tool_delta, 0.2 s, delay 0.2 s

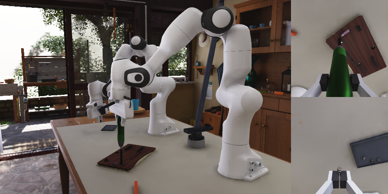R -330 408 1732, 14 99 -6, 42 -1 91, 2. L -117 268 1110, -3 100 0, -49 -1 87, 33. Camera 487, 0 14 99, 100 1 0

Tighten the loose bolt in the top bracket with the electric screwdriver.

R492447493498491533498 L500500499499500500467
